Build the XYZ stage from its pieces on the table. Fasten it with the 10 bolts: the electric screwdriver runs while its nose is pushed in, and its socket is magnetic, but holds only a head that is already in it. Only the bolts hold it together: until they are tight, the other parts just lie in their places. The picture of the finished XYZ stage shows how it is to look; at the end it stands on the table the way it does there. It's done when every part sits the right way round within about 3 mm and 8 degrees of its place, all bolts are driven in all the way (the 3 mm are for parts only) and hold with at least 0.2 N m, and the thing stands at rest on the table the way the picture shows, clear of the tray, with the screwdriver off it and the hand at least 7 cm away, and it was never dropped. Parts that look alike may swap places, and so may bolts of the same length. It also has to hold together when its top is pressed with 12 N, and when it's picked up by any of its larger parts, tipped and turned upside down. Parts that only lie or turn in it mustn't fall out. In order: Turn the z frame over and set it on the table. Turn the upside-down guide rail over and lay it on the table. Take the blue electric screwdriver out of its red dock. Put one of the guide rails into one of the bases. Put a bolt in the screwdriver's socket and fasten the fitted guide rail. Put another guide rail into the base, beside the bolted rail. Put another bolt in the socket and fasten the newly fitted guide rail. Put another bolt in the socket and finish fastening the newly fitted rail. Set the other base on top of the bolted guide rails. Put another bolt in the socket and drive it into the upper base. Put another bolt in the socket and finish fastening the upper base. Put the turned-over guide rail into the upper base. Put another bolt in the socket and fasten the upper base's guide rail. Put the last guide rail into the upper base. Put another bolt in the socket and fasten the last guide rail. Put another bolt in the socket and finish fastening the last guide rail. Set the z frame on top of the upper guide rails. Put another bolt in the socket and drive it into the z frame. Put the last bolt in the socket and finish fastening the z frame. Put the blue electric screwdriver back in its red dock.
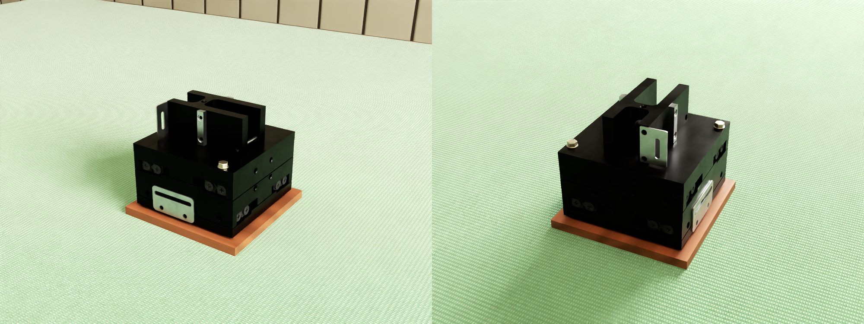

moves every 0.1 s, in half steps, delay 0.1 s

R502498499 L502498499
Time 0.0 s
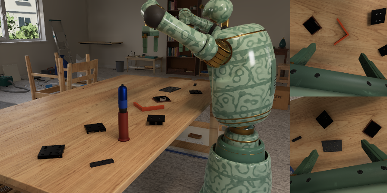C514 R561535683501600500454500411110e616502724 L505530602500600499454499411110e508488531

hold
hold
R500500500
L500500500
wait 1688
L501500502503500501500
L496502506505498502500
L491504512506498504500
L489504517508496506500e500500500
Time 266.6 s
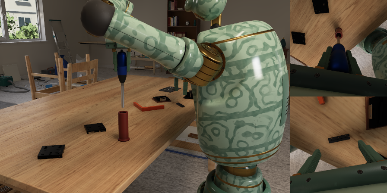C514 R548587613500600500466500594095e619525625 L476536494500600500600500508035e470493423

L459464468500444500500
L446480460500430500500
L435492455498422501500
L430496452499416503500e511506466
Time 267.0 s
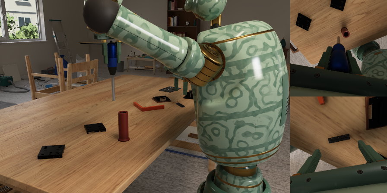C514 R548587613500600500466500594095e619525625 L467530487501600501588499548035e473491418

L431496450499414503500
L433496449499416503500
L431498450498416501500
L437498454498422501500
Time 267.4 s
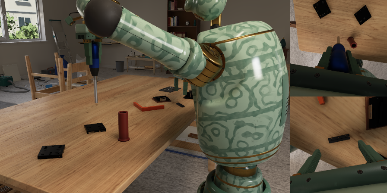C514 R548587613500600500466500594095e619525625 L452529477500600500544500590035e475493411

L446498462498432501500
L460496472499448503500
L474496480499464503500
L485498488498482501500
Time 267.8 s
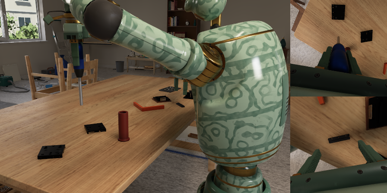C514 R548587613500600500466500594095e619525625 L442529470499600500501500600035e475495409

hold
L500498500500498500500
hold
hold
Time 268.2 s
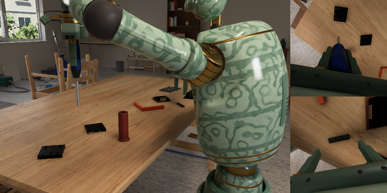C514 R548587613500600500466500594095e619525625 L441529469500600499495501600035e475495409

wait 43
R500498500
R498494507500504500500
R495488517500510500505
R490482533500520500500
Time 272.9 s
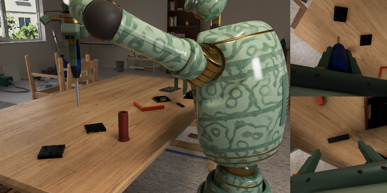C514 R547587614500600500468500595098e619525625 L441529469499600500495500600035e475495409

R485476548501528502500
R481466562500536500500
R478460569500542500500
R475458574500546500500
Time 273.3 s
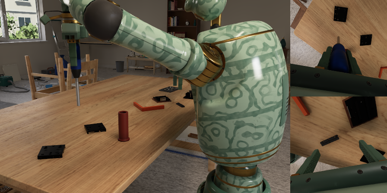C514 R544581625500600499489501599100e617524626 L441529469499600500495500600035e475495409

R477460572502544499503
R480466564502538499500
R484472552502530499500
R489480536502522499500
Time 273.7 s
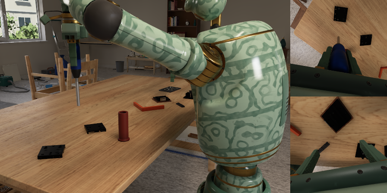C514 R539573639500600499519501598103e611522627 L441529469499600500495500600035e475495409

R495488523502514499500
R500494511
hold
R502498499501500502500
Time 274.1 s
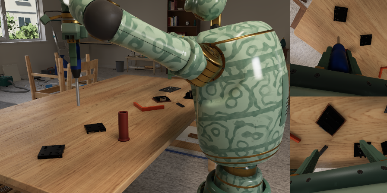C514 R538571644501600500528500596103e608521628 L441529469500600500495500600035e475495409

hold
hold
hold
B500497500
B500492500
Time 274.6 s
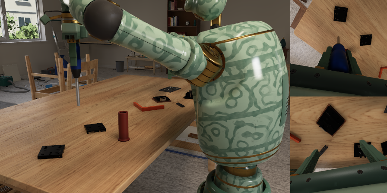C514 R538571644500600500528500596103e609521628 L441529469499600500495500600035e475495409

B500485500
B500478500
B500472500
B500465500
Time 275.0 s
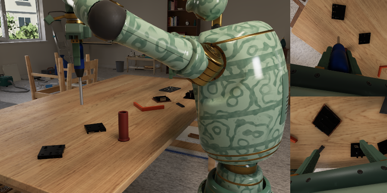C514 R540571649500600500528500596103e611521633 L443529474500600500495500600035e478495414

B500459500
B500453500
B500449500
B500444500
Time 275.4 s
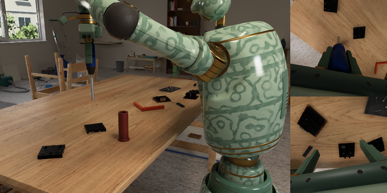C514 R548571663500600500528500596103e619521648 L451529489500600500496500600035e485495429

B500441500
B500438500
B500436500
B500435500
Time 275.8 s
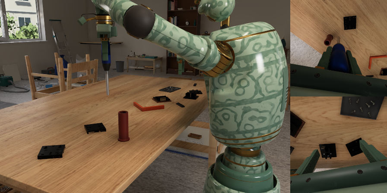C514 R559571685500600500528500596103e630521669 L462529510500600500495500600035e496495450

B500434500
B500434500
B500435500
B500437500
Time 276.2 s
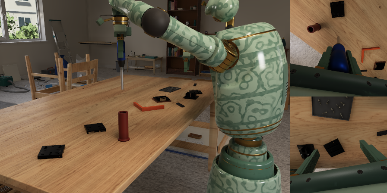C514 R572571710500600500528500596103e643521694 L475529535500600500495500600035e509495475

B500440500
B500443500
B500446500
B500451500
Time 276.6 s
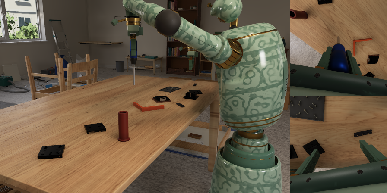C514 R583571732500600500528500596103e654521716 L486529557499600499495500600035e521495497

B500456500
B500462500
B500469500
B500475500
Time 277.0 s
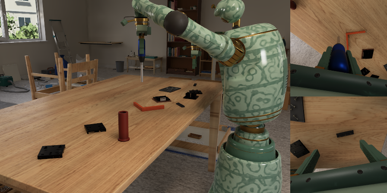C514 R592571749500600500528500596103e663521733 L495529574499600499495501600035e529495514

B500481500
B500488500
hold
hold
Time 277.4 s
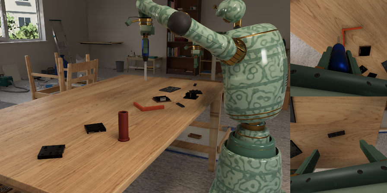C514 R596571757500600500528500596103e666521740 L499529582499600499495501600035e533495521

hold
hold
hold
hold
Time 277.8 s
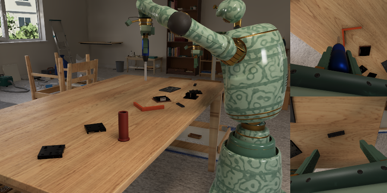C514 R596571756500600500528500596103e667521741 L499529582500600500495500600035e533495522

hold
hold
hold
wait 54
R501506497
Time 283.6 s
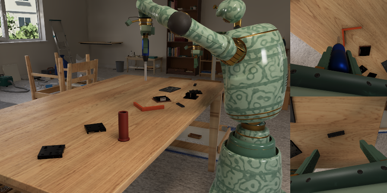C514 R596571756500600500528500596103e667521741 L499529582499600500495500600035e533495522

R501518496500500500503
R501540496
R502560493500502500494
R501576491
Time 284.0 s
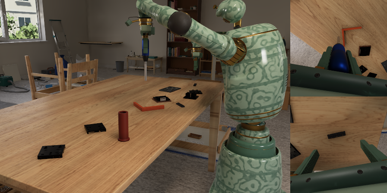C514 R596577756500600500528500596103e667522741 L499529582499600500495500600035e533495522

R500582489
R500580489
R501572491
R501560496
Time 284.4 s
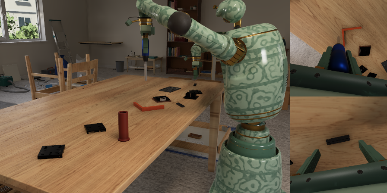C514 R595594754501600500528500596098e666526741 L499529582499600500495500600035e533495522

R501550497
R502536499
R502526499
R502516499
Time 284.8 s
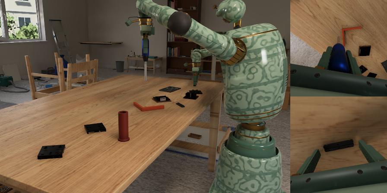C514 R596604753500600500528500596098e664528741 L499529582499600500495500600035e533495522

R502510499500502500500
hold
hold
R500498500500500500460
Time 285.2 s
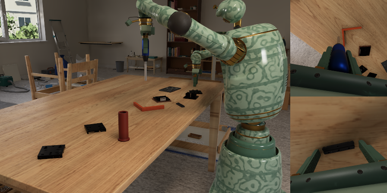C514 R596606753501600500529500596098e664529741 L499529582499600500495500600035e533495522

R500498500500500500460
R502498499500500500460
R502498499500500500490
R502498499500500500490
R499498498500498500490
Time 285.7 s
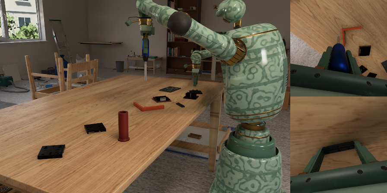C514 R596606753501600500529500596077e664529741 L499529582500600499495500600035e533495522

hold
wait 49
R503496501
R503492501
R500480500
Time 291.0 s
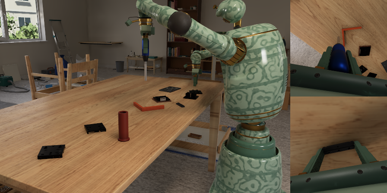C514 R596606753501600500528500596077e663529741 L499529582500600500495500600035e533495522

R497468499
R497456492500502500500
R495452485500504500500
R482458468500508500500
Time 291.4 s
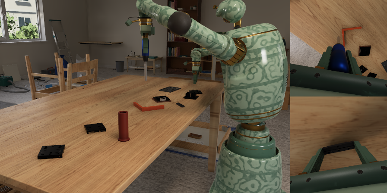C514 R595600753501600500529500596077e664528741 L499529582500600499495500600035e533495522

R472468450500512500500
R460480434500516500500e466490506
R453488421498518501500
R450494414498518501500
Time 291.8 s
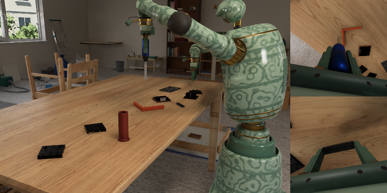C514 R590593743500600500537500593077e661526742 L499529582499600499495501600035e533495522

R452494413500518500500
R452496411500520500500
R449494410498520501500
R450496412498520501500
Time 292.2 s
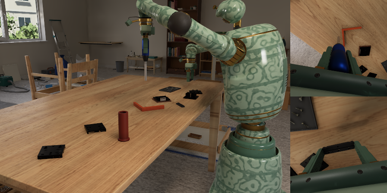C514 R579592725501600500549499587077e649526742 L499529582499600499495501600035e533495522

R450496414498520501500
R450496414500520500500
R448494412500520500500e415502477
R448494412500520500500
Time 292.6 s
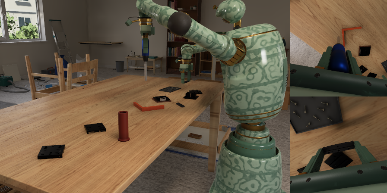C514 R569592707501600500562499579077e632527740 L499529582499600499495501600035e533495522

R448494412499520503500
R448496412499518503500
R446494413498518501500
R449492414500520500500
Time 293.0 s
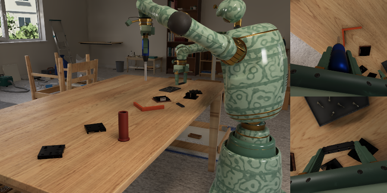C514 R558591689501600500572499569077e614529733 L499529582500600499495501600035e533495522

R451494415500520500500
R449496416501520502500
R448496419499520503500
R447494415499520503500
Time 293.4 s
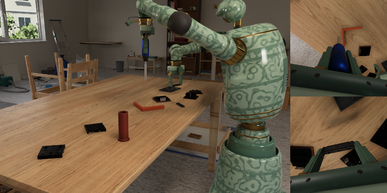C514 R547590671501600500582499558077e598530721 L499529582499600499495501600035e533495522

R446492413500520500500
R447492410500518500500
R450494412499518503500
R454496419499518503500
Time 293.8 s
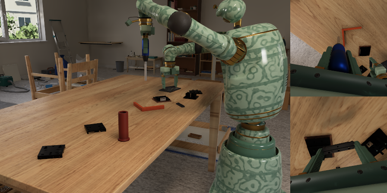C514 R535589653502600500589498546077e585531705 L498529582499600499495501600035e533495522

R458500430501516502500
R467508448501512502500
R477516466501508502500
R488524483499506503500
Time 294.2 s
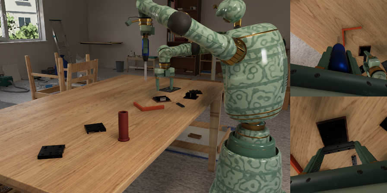C514 R527590638501600500594499535077e577532689 L498529581499600500495500600035e533495522

R496530495
R500528500
R503524501
R503514501
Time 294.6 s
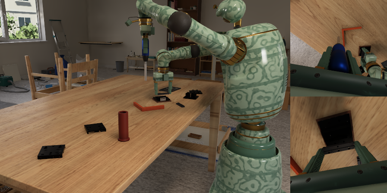C514 R525596635501600499595500532077e577536686 L498529582500600500495500600035e533495522

R503508501
R503504501
hold
hold
